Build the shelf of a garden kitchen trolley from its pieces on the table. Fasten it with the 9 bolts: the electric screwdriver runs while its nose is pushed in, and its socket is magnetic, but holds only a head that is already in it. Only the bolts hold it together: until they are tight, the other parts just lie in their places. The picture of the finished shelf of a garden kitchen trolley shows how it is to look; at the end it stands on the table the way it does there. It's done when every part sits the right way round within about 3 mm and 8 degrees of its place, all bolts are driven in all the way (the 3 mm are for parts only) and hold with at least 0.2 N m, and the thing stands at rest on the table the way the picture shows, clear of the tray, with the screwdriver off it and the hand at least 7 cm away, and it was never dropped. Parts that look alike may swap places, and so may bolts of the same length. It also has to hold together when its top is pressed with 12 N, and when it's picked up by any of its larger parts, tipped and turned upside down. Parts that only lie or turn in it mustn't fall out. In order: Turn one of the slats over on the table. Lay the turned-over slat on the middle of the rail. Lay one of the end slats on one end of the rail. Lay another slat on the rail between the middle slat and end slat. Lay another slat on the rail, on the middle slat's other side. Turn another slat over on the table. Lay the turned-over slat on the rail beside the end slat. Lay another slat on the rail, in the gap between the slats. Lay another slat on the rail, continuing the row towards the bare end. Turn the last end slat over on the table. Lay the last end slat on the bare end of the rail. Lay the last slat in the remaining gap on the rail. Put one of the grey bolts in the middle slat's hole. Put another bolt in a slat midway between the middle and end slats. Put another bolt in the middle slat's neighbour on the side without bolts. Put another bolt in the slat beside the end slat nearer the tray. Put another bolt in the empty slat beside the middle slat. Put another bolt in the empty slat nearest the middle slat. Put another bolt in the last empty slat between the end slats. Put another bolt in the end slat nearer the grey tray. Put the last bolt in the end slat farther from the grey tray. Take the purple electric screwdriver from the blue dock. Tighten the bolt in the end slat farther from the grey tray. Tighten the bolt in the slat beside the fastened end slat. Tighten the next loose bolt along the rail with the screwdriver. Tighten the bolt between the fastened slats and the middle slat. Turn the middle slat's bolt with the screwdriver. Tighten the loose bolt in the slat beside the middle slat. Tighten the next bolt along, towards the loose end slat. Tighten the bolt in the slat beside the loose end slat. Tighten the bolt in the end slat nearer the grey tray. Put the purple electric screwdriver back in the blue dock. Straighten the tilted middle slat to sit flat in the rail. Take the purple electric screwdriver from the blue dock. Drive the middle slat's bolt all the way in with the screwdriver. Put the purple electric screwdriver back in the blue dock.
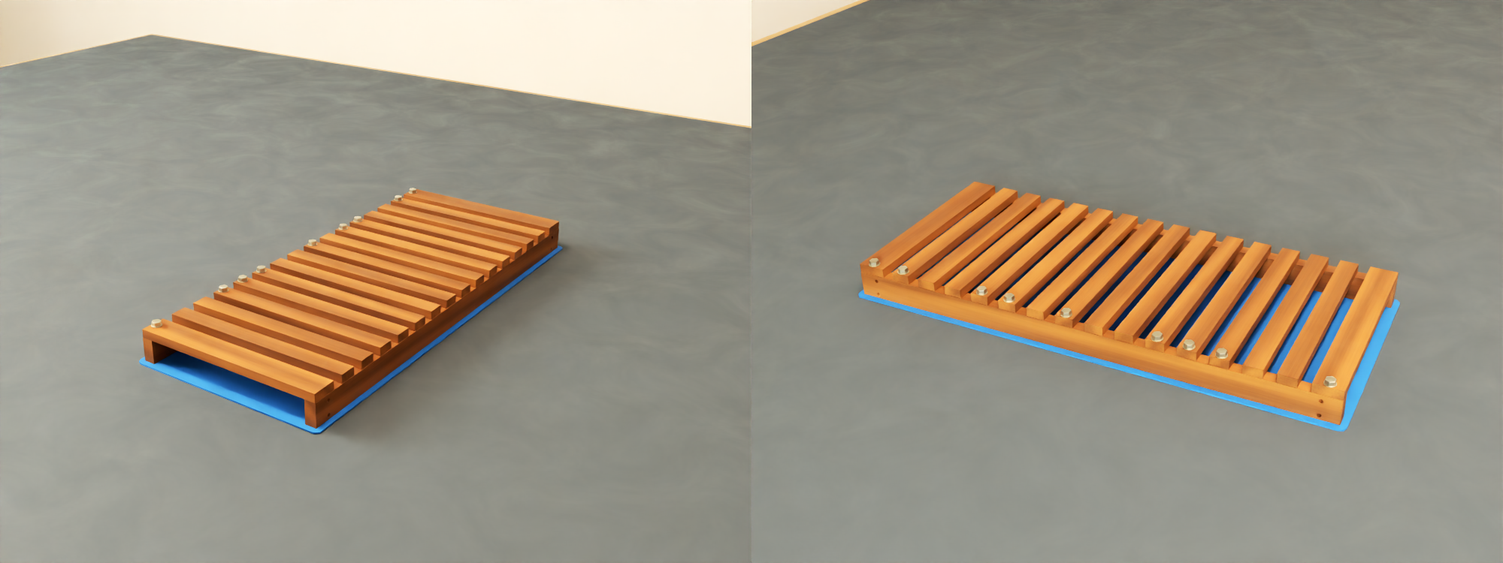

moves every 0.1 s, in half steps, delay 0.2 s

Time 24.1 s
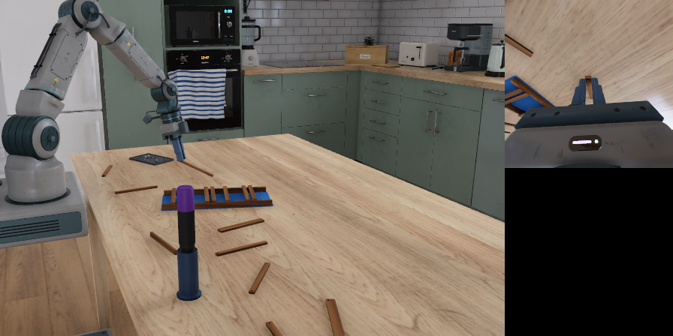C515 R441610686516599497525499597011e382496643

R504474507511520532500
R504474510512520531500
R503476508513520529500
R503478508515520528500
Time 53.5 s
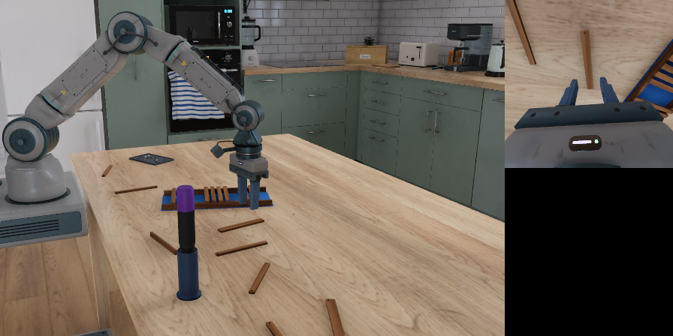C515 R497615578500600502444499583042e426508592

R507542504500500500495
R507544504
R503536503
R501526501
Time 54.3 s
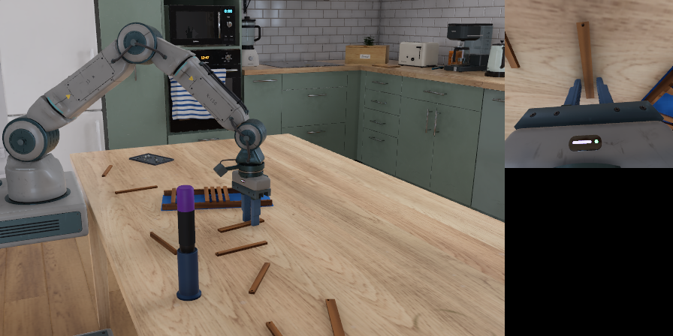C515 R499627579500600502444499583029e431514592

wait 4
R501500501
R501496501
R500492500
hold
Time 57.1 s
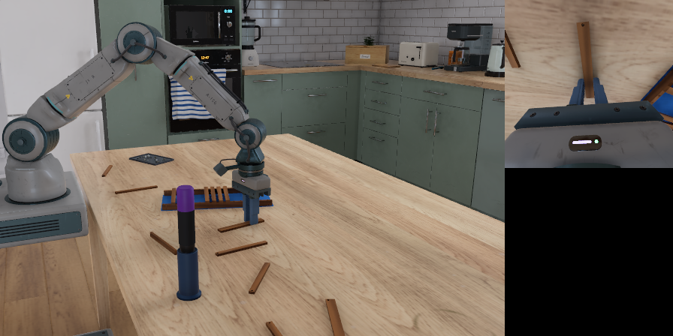C515 R499626579500600502444499583017e431514592

R494464503500504500500
R485456507500514500500
R473456513500526500500
R458460521500540500500
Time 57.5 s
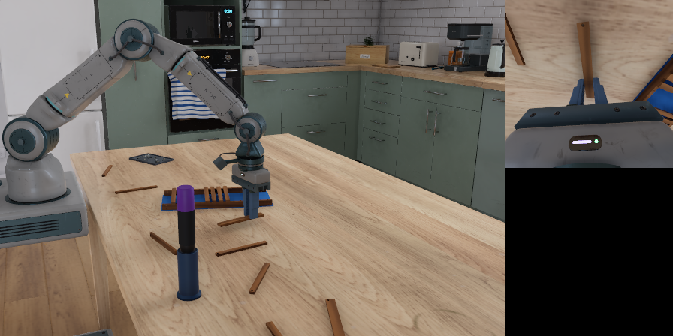C515 R498620580500600502445499584017e427509593

R444468530500552500500
R437472534500560500500
R436476536500562500500
R436480536500562503500
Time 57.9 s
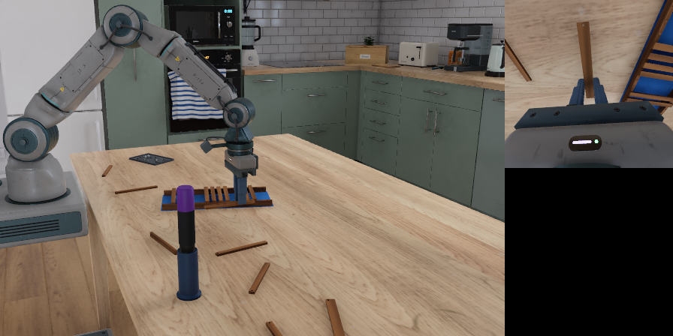C515 R489613585501600501475499597017e418500599

R437486537500562503500
R437490537500564500500
R434494537500564500500
R433498536500562500500
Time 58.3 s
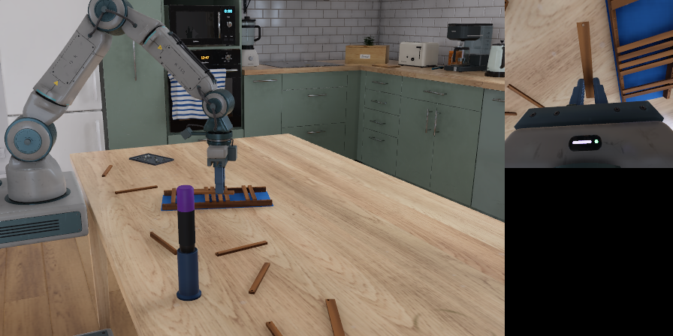C515 R476609593501600501520499598017e408493606

R436504536501562501500
R436508536501564501500
R434510534499564501500
R433512536499562501500
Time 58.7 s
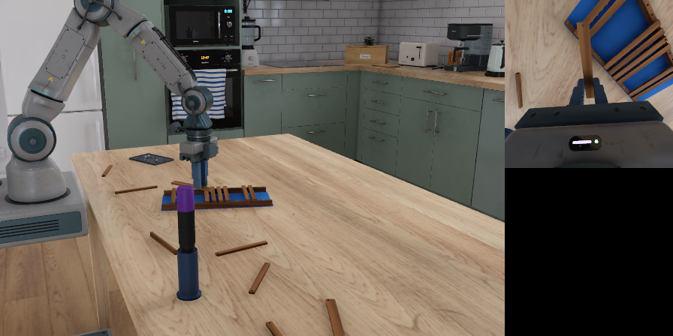C515 R462609600502600501562498578017e398489611

R434516537500562500500
R440522534500560500500
R443526531501556501500
R454528525501544501500
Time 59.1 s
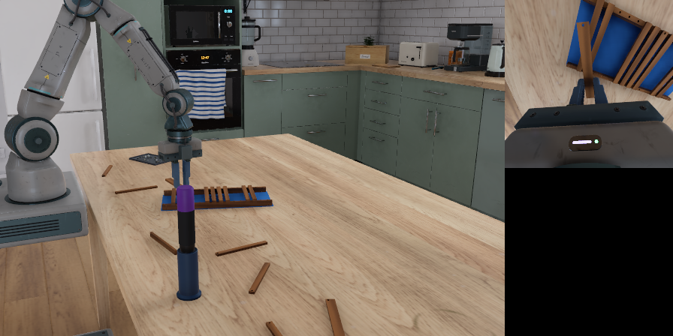C515 R449612608502600500591499542017e391487616

R468526519500532500500
R482522510500518500500
R492514506500508500500
R499506501
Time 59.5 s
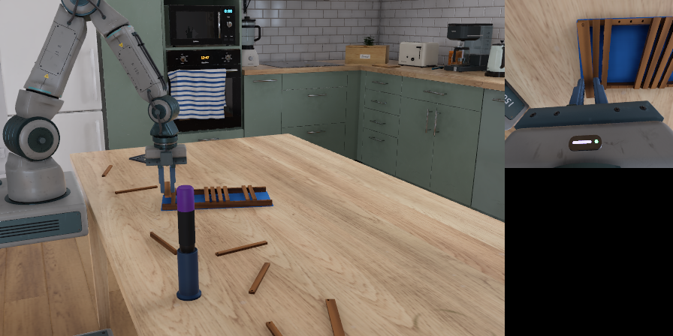C515 R440618612501600499599499514017e390487619

hold
hold
R500500500
hold
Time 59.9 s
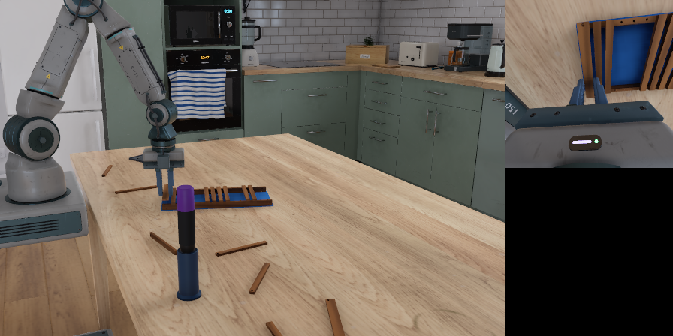C515 R439619613501600499599499512017e390488620

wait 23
R500504500
R497508500
R499510499
R500508500
R500506500
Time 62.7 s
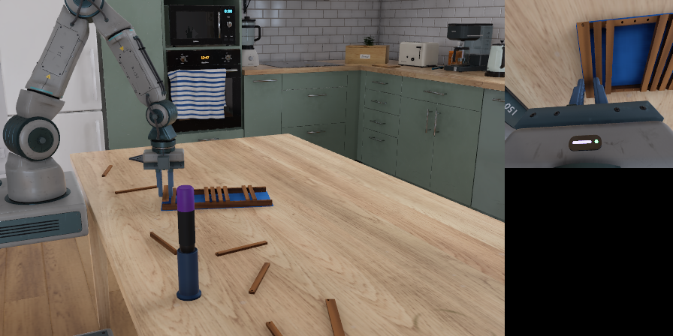C515 R439620613501600500599499512017e391488620

R500504500
hold
hold
hold
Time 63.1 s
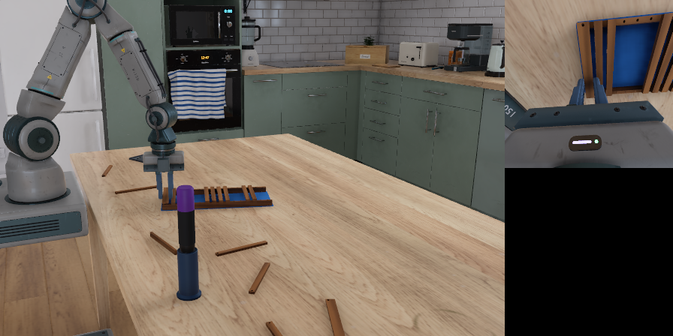C515 R439621613501600499599499512017e392489620

hold
hold
hold
hold
hold
hold
hold
hold
hold
hold
hold
hold
hold
hold
R499500501
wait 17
R500500497
hold
hold
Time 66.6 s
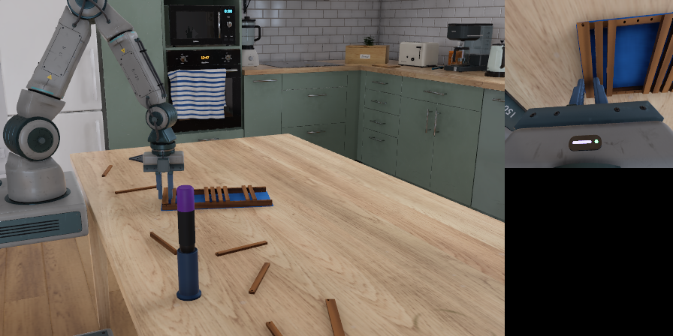C515 R439621613501600499599499512017e392488620

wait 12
R500500500500500500504
hold
hold
hold
hold
hold
hold
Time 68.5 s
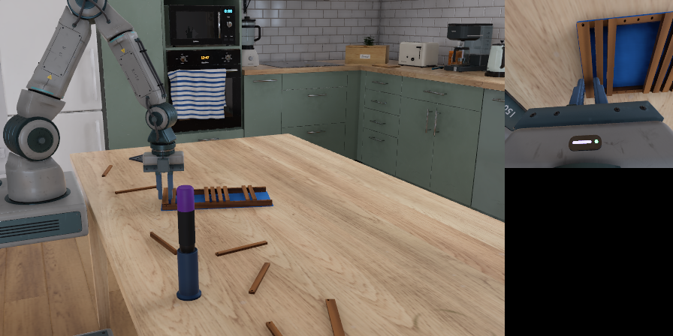C515 R439622613501600499599499512017e392488620

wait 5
R500498500
R500494500
R500492500
hold
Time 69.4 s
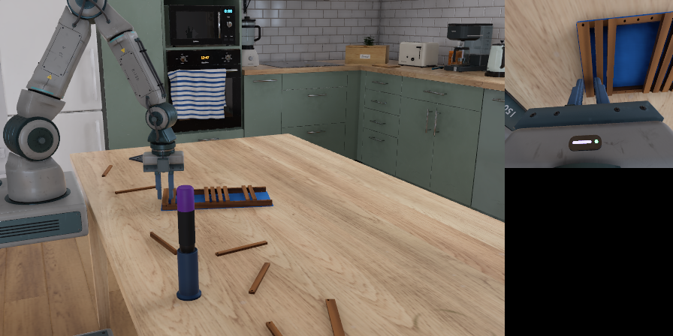C515 R439621613501600499599499512021e392488620

hold
R500500500500500500486
hold
hold
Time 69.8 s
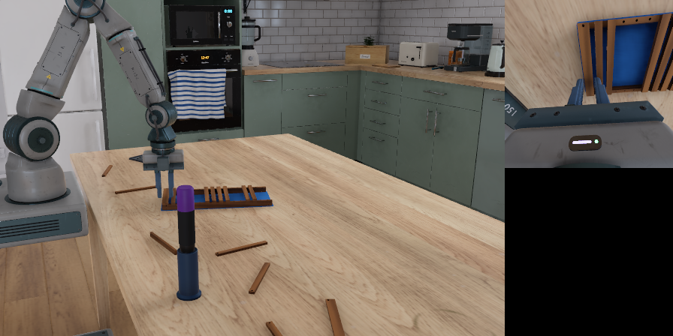C515 R439620613501600500599499512006e391488620

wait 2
R500504500
R500508500
R500508500
R500508500
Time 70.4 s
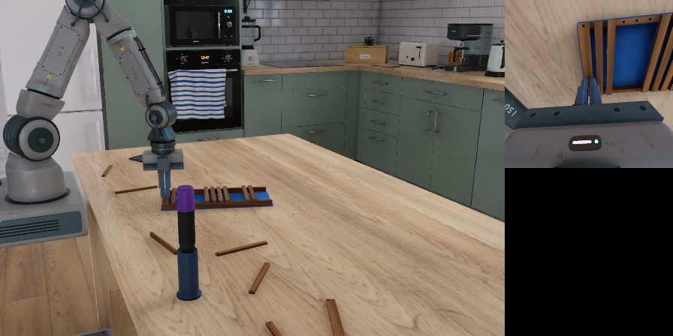C515 R439621613501600500599499512003e392488620

R500506500
hold
hold
hold
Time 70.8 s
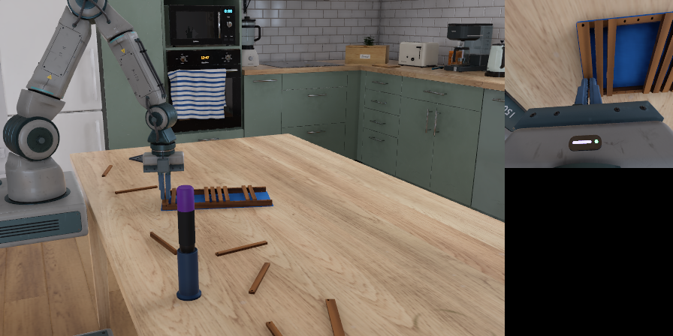C515 R439622613501600500599499512003e392489620

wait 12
R500500500
R501492499
R504478493
R511466486500496500505e477490492
R523462470500492500500
R536462457500490500505
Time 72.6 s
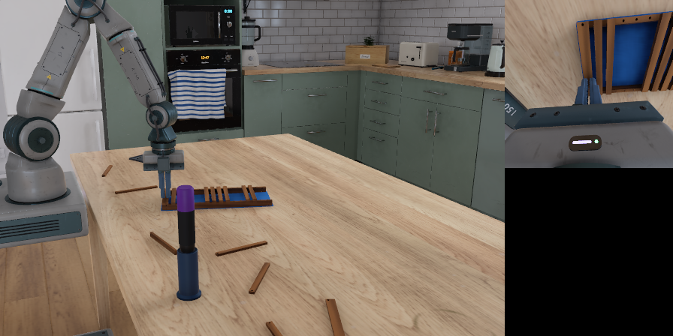C515 R440619612501600500599499512003e389487619

R546468437500486500500
R552474425500482500503
R557480419500480500500
R560486416500480500504
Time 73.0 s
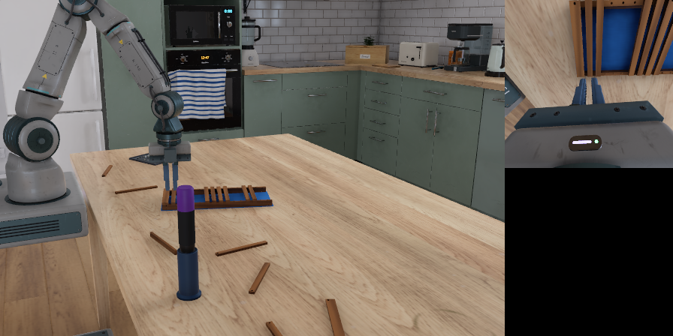C515 R448611601501600500598499521013e391487614

R563496416500480500500
R564504415499480499504
R563512416499480499500
R562520418500480500503
